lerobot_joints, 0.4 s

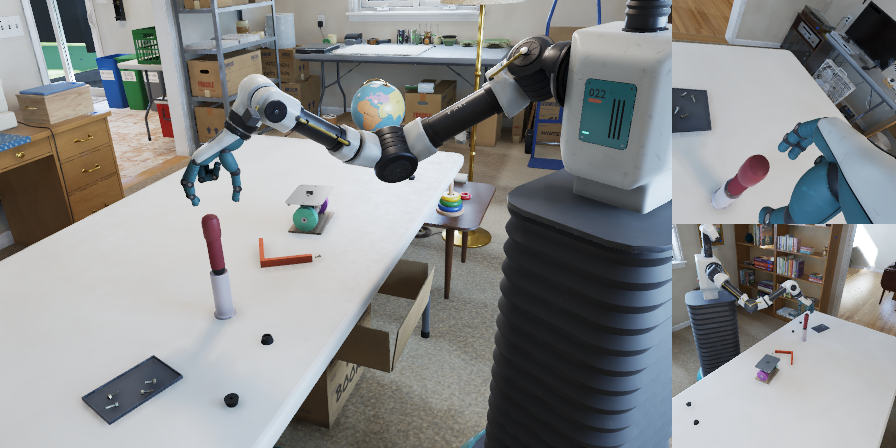R joints 42 39 81 26 -85 20, 574 -518 267, 7 8 -99, 89 -46 2, 64, tips 15 7 124, 24 86 125, 6 86 125, -10 40 66, -21 39 60. Torso joints 357. Base. Camera 966 464 682, -52 -74 -43, -81 59 -4
{"j1.pos": 41.7, "j2.pos": 38.6, "j3.pos": 81.4, "j4.pos": 26.4, "j5.pos": -85.1, "j6.pos": 20.4, "grip.pos": 66, "thumb_x.pos": 14.9, "thumb_y.pos": 7.2, "thumb_z.pos": 124.2, "index_x.pos": 23.9, "index_y.pos": 86.3, "index_z.pos": 125.4, "middle_x.pos": 5.8, "middle_y.pos": 85.8, "middle_z.pos": 125.0, "ring_x.pos": -9.9, "ring_y.pos": 40.3, "ring_z.pos": 66.1, "little_x.pos": -21.3, "little_y.pos": 39.1, "little_z.pos": 59.5, "t1.pos": 356.6, "forward.pos": 0.0, "left.pos": 0.0, "turn_left.pos": 0.0}

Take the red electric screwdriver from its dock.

{"j1.pos": 43.2, "j2.pos": 35.6, "j3.pos": 77.1, "j4.pos": 28.3, "j5.pos": -80.1, "j6.pos": 7.0, "grip.pos": 67, "thumb_x.pos": 14.8, "thumb_y.pos": 7.1, "thumb_z.pos": 124.0, "index_x.pos": 24.0, "index_y.pos": 86.7, "index_z.pos": 125.2, "middle_x.pos": 5.8, "middle_y.pos": 85.9, "middle_z.pos": 125.0, "ring_x.pos": -9.9, "ring_y.pos": 40.4, "ring_z.pos": 65.7, "little_x.pos": -21.1, "little_y.pos": 39.3, "little_z.pos": 59.1, "t1.pos": 356.6, "forward.pos": -0.1, "left.pos": 0.0, "turn_left.pos": 0.0}
